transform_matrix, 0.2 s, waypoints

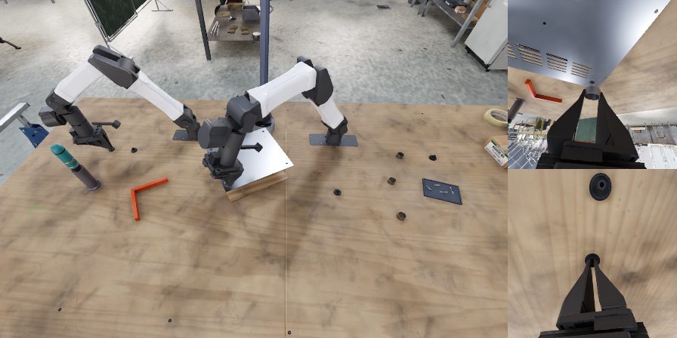R 164 -646 20, 3 2 -100, 96 29 3, 7. L 377 -88 110, 30 -36 -89, 78 62 1, 25. Camera 806 51 719, -62 -8 -78, -8 100 -4
right matrix: -0.289 0.957 0.029 0.164 0.957 0.289 0.019 -0.646 0.009 0.033 -0.999 0.020; gripper: 0.007
left matrix: -0.549 0.781 0.298 0.377 0.694 0.624 -0.358 -0.088 -0.465 0.011 -0.885 0.110; gripper: 0.025

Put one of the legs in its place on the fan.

right matrix: -0.290 0.957 0.031 0.164 0.957 0.289 0.018 -0.646 0.008 0.035 -0.999 0.020; gripper: 0.003
left matrix: -0.549 0.781 0.297 0.377 0.695 0.624 -0.356 -0.088 -0.463 0.011 -0.886 0.103; gripper: 0.022
